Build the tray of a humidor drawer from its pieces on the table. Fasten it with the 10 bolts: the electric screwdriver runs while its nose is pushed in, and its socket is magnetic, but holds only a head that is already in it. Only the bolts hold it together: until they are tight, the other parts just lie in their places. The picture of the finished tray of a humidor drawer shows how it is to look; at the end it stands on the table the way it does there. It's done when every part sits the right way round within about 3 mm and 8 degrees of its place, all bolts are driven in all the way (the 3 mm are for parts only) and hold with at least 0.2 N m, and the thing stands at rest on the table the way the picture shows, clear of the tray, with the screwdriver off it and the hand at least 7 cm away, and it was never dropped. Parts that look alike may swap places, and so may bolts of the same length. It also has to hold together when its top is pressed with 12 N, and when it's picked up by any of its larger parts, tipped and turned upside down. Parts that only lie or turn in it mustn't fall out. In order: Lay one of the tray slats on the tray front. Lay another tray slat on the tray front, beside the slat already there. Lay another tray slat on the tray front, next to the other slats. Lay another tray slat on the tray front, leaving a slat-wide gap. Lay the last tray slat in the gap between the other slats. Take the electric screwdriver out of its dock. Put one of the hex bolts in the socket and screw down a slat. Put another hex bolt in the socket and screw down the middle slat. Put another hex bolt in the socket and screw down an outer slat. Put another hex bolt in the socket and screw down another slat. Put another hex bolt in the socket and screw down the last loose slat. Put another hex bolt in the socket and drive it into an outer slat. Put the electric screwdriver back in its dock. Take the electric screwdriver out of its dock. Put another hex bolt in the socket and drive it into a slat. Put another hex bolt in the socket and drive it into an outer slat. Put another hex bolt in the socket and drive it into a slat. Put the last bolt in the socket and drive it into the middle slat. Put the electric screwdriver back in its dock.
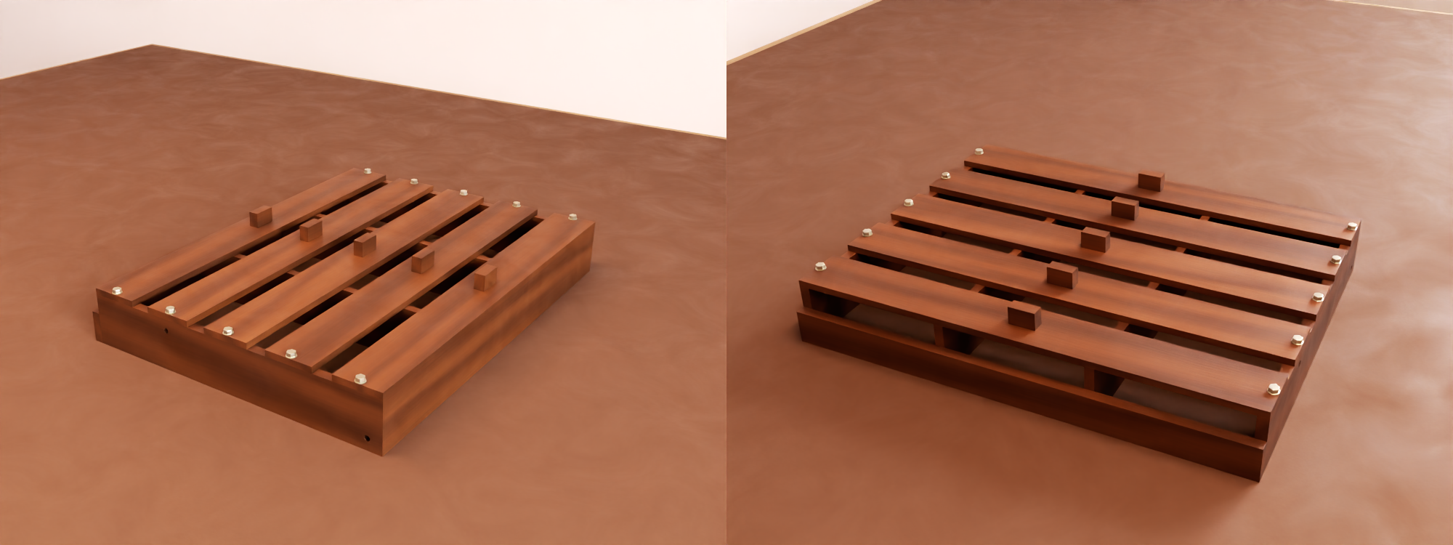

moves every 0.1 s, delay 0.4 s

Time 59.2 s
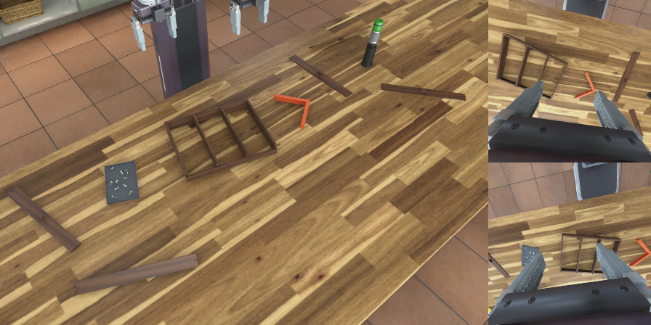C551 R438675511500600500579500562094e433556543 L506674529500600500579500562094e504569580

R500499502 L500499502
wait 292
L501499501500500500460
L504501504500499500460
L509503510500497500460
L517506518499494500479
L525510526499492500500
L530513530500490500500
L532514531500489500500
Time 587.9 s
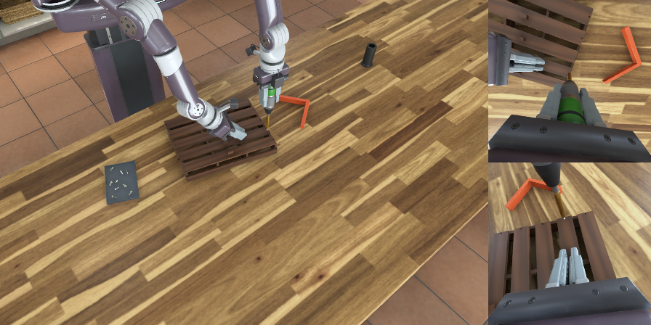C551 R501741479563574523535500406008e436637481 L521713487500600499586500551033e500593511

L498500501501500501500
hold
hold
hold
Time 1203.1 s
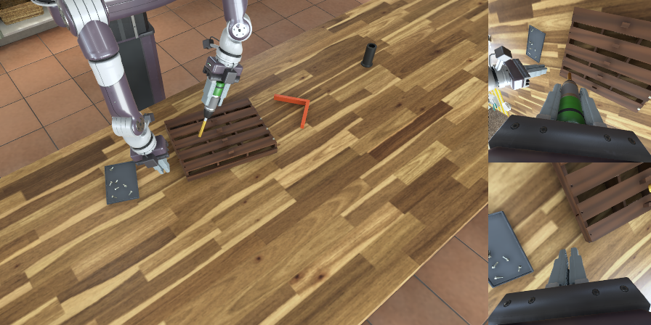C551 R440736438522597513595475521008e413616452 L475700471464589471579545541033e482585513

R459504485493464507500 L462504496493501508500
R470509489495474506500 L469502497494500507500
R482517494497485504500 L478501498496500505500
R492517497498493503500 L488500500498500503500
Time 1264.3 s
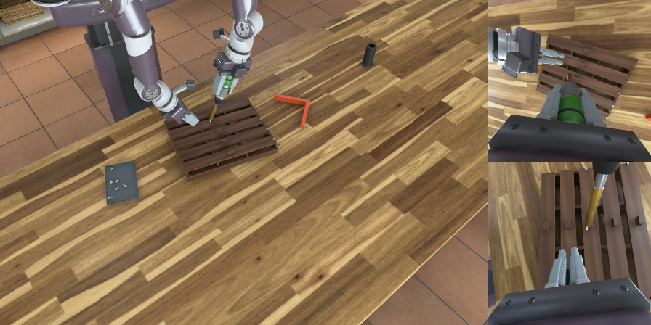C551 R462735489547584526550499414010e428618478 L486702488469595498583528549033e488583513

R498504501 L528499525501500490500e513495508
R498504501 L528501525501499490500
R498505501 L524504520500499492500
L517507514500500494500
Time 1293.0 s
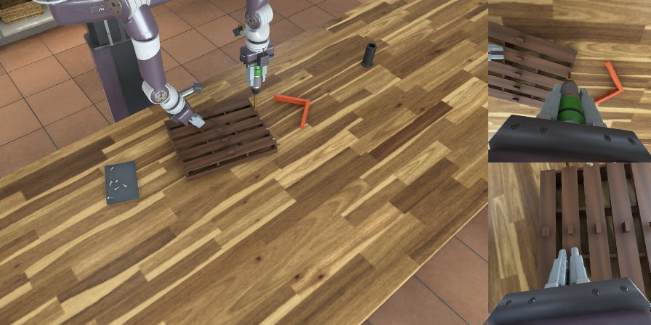C551 R465741492546584527550500414010e430623481 L511712512500600499586500551033e500587522

hold
hold
hold
hold
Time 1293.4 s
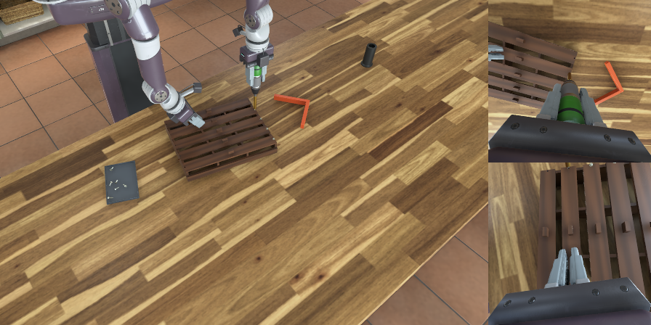C551 R465741492546584527550500414010e430623481 L511712512500600500586500551033e500587521

hold
hold
hold
hold
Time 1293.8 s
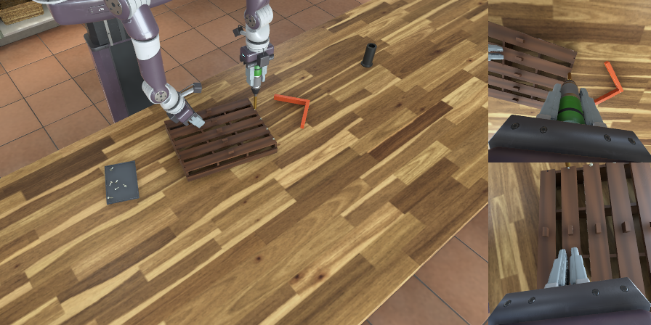C551 R465741492546584527550500414010e430623481 L511712512500600500586500551033e501587521

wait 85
L498499500
hold
hold
L499499500
L498499500
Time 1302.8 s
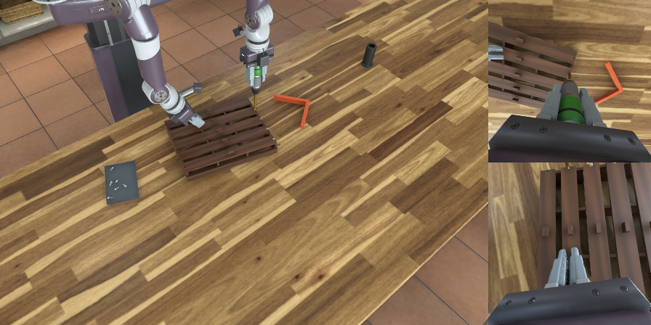C551 R465741492546584527550500414010e430623481 L511712512500600500586500551033e501587521

hold
L499499501
hold
hold
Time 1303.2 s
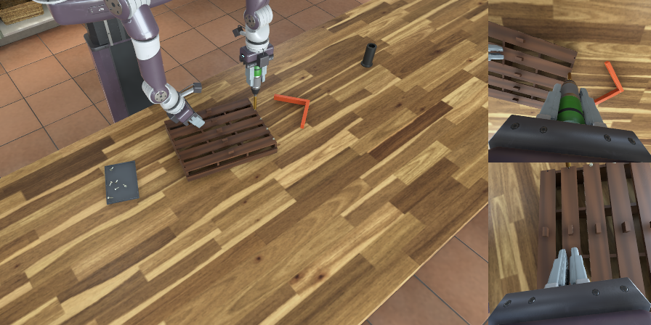C551 R465741492546584527550500414010e430623481 L511713511500600500586500551033e500587521

hold
hold
hold
hold
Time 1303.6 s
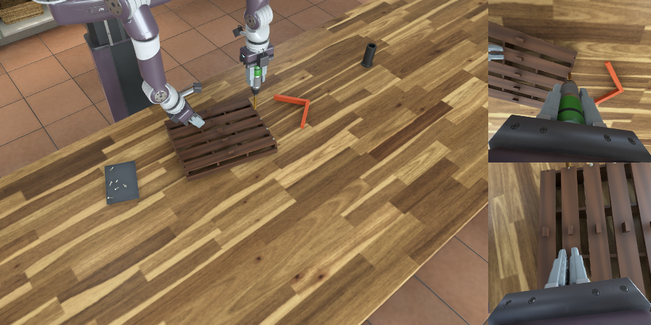C551 R465741492546584527550500414010e430623481 L511713511500600500586500551033e500587521

hold
hold
hold
hold
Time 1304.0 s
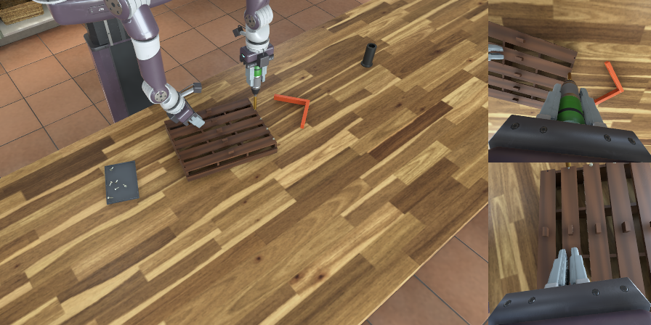C551 R465741492546584527550500414010e430623481 L511713511500600500586500551033e501587521

hold
hold
hold
hold
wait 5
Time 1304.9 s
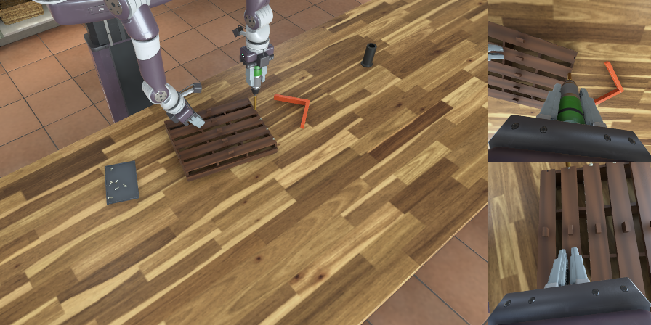C551 R465741492546584527550500414010e430623481 L511713511500600500586500551033e501587521

hold
hold
hold
hold
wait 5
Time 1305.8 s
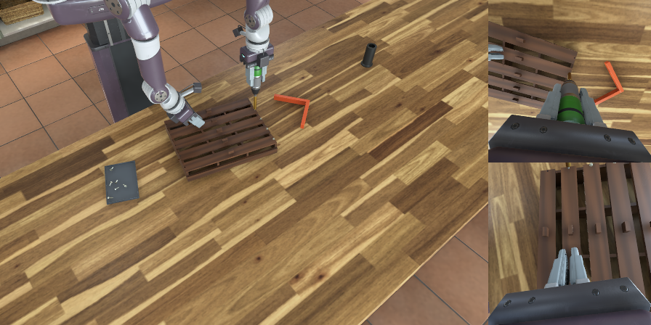C551 R465741492546584527550500414010e430623481 L511713511500600500586500551033e501587521

hold
hold
hold
hold
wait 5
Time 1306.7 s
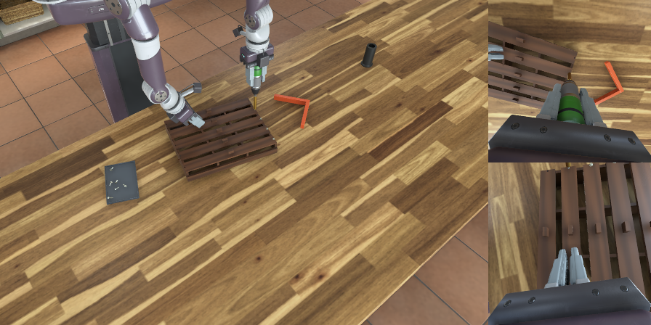C551 R465741492546584527550500414010e430623481 L511713511500600500586500551033e501587521

hold
hold
hold
hold
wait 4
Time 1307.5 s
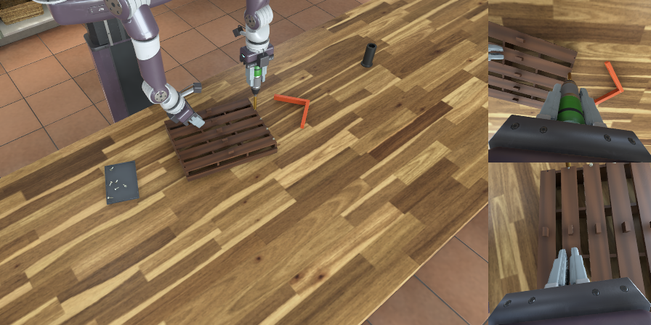C551 R465741492546584527550500414010e430623481 L511713511500600500586500551033e501587521

hold
hold
hold
hold
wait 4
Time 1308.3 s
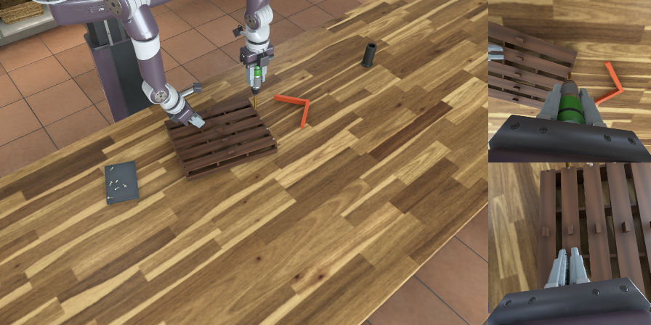C551 R465741492546584527550500414010e430623481 L511713511500600500586500551033e501587521

hold
hold
hold
hold
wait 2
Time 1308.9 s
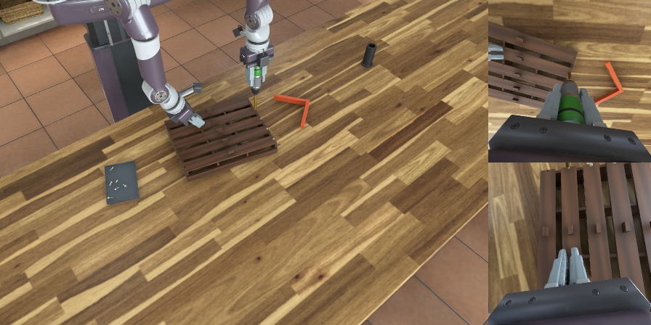C551 R465741492546584527550500414010e430623481 L511713511500600500586500551033e500587521

hold
hold
hold
hold
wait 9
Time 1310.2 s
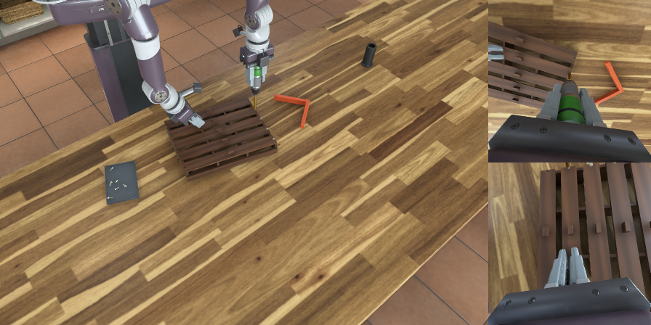C551 R465741492546584527550500414010e430623481 L511713511500600500586500551033e501587521

hold
hold
hold
hold
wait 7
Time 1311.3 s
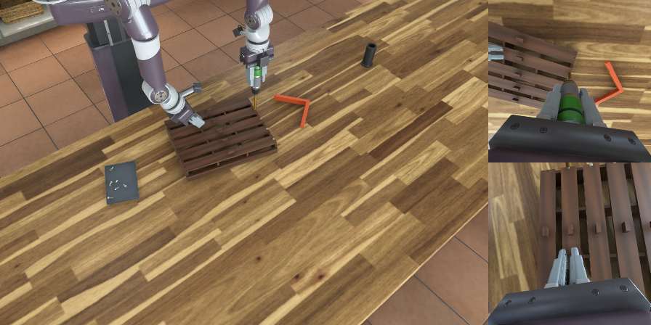C551 R465741492546584527550500414010e430623481 L511713511500600500586500551033e501587521

hold
hold
hold
hold
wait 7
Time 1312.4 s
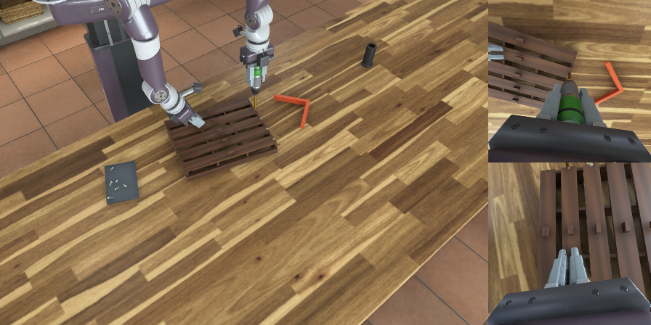C551 R465741492546584527550500414010e430623481 L511713511500600500586500551033e501587521

R497500500
R496500499
R497501499499500500500
R498502500
R499502501
R499503501
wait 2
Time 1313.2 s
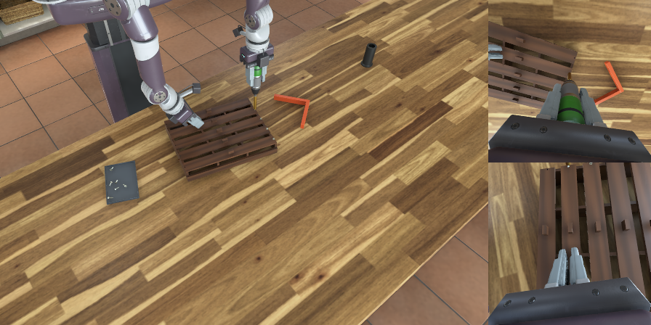C551 R465741491546585527551500414010e430623481 L511713511500600500586500551033e501587521

hold
hold
hold
hold
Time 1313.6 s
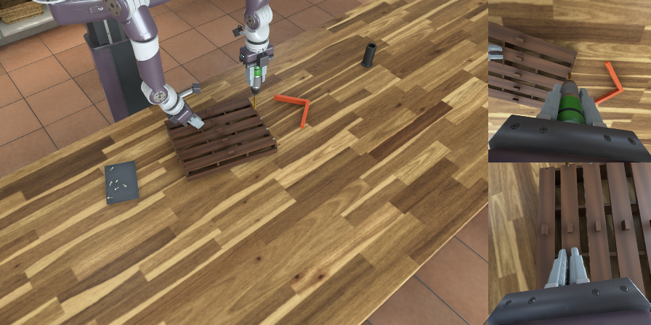C551 R465741491546585526551499414010e430624481 L511713511500600500586500551033e501587521

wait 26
L498501501
L498502501
L498503501
L499503500
hold
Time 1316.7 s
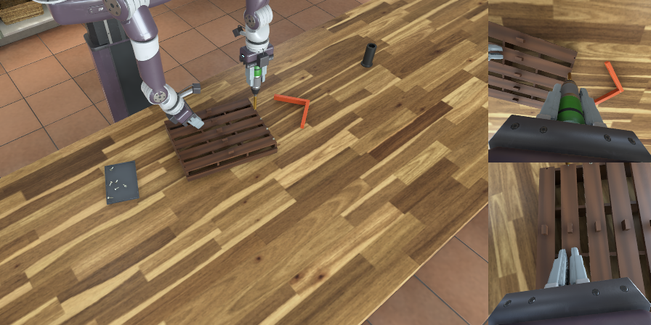C551 R465741491546585526551499414010e430624481 L511713511500600500586500551033e501587521

hold
hold
hold
hold
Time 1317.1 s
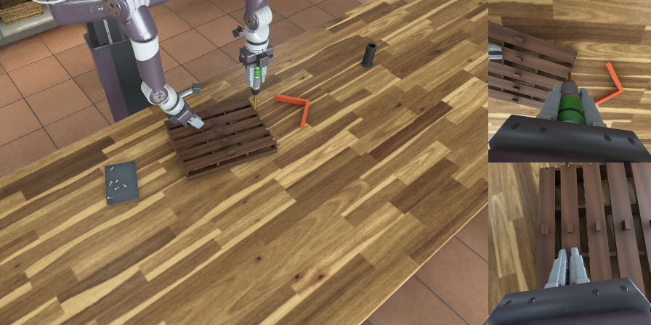C551 R465741491546585526551499414010e430624481 L511713511500600500586500551033e501587521

hold
hold
L498502500
hold
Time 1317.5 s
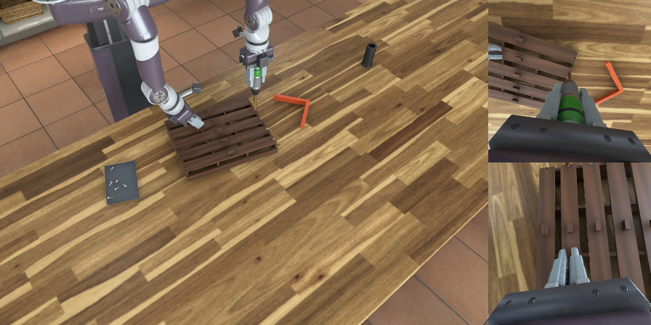C551 R465741491546585526551499414010e430624481 L511713511500600500586500551033e501587521

hold
L499502501
hold
L498502501
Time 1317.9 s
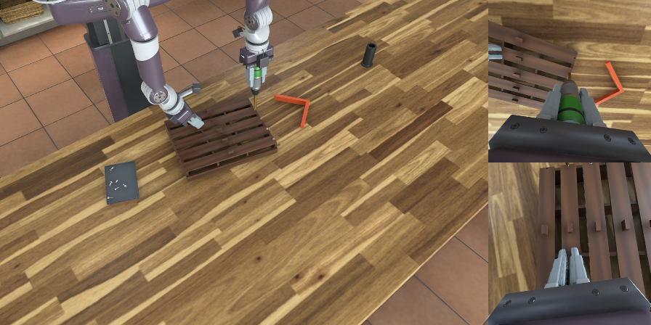C551 R465741491546585526551499414010e430624481 L511713511500600500586500551033e500588521

hold
hold
hold
hold
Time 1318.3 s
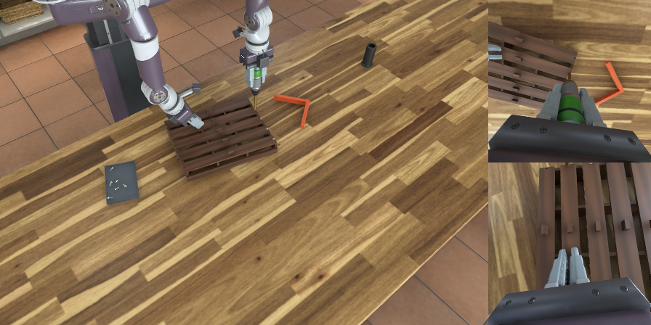C551 R465741491546585526551499414010e430624481 L511713511500600500586500551033e501588521

hold
hold
hold
hold
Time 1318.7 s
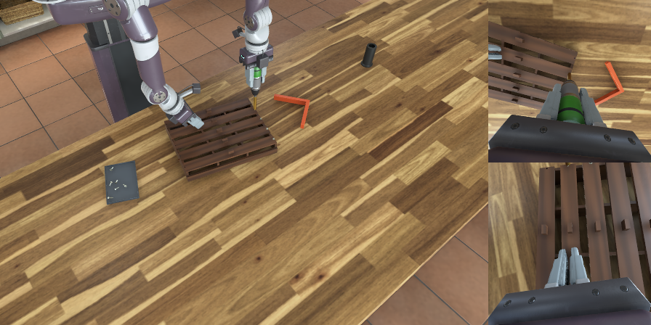C551 R465741491546585526551499414010e430624481 L511713511500600500586500551033e501588521

L498502501
hold
hold
hold
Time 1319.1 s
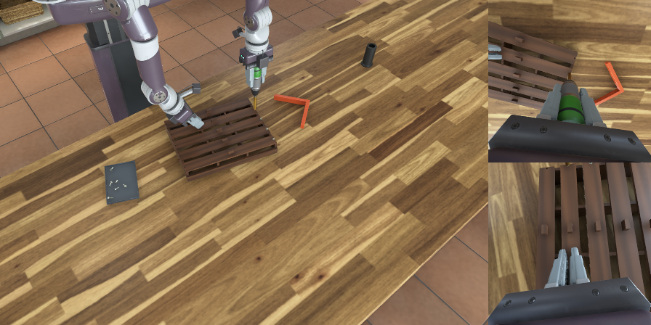C551 R465741491546585526551499414010e430624481 L511714511500600500586500551033e501588521

hold
L498502500
hold
hold
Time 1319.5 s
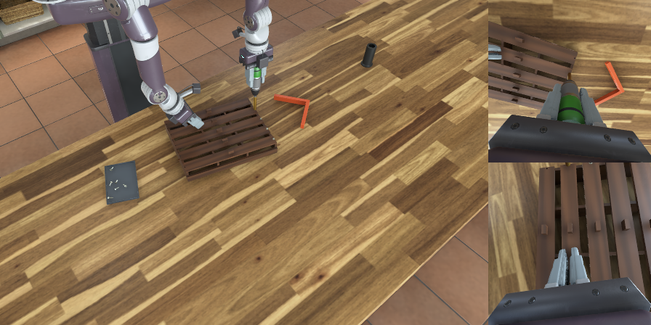C551 R465741491546585526551499414010e430624481 L511714511501600500586500551033e501588521

L499502500
hold
hold
hold
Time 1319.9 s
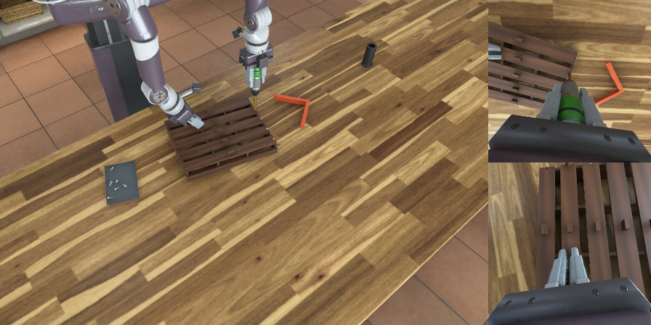C551 R464741491546585526551499414010e430624481 L511714511501600500586499551033e501588521

L498502501
hold
L499502501
hold
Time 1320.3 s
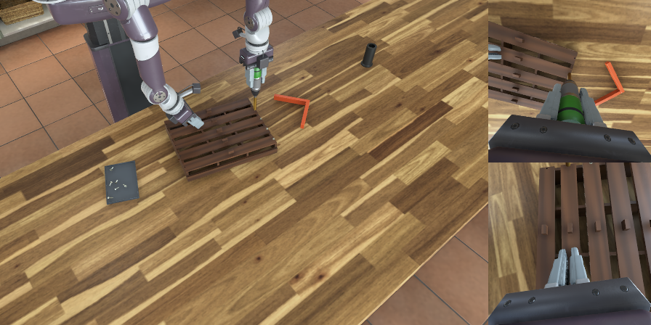C551 R464741491546585526551499414010e430624481 L511714511500600500586500551033e501588520

hold
hold
hold
L499502500
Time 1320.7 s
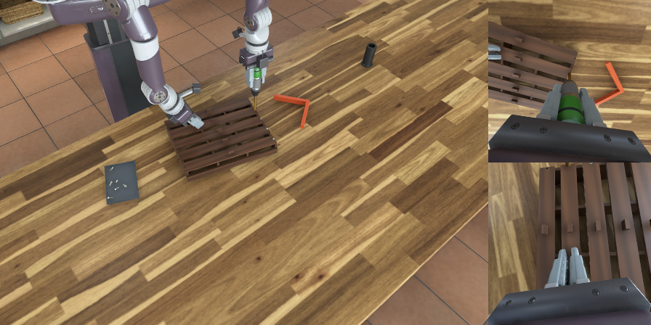C551 R464741491546585526551499414010e430624481 L511714511500600500586500551033e501588521

hold
hold
L498502501
hold
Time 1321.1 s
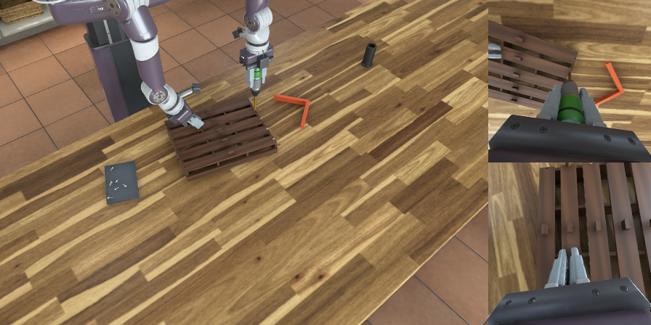C551 R464741491546585526551499414010e430624481 L511714511500600500586500551033e501588521

L499502501
hold
hold
hold
